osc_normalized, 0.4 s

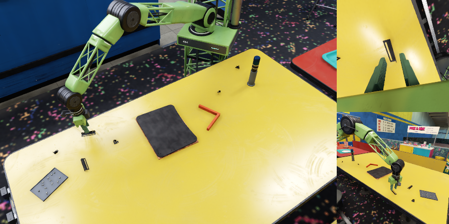R 1027 -287 796, -6 9 -99, -81 -58 0, 34. Base. Camera 1728 532 1971, -61 -29 -73, -41 91 -3

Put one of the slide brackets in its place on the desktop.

[-0.004, -0.019, -0.021, 0.000, 0.000, -0.007, 0.35, 0.000, 0.000, 0.000]
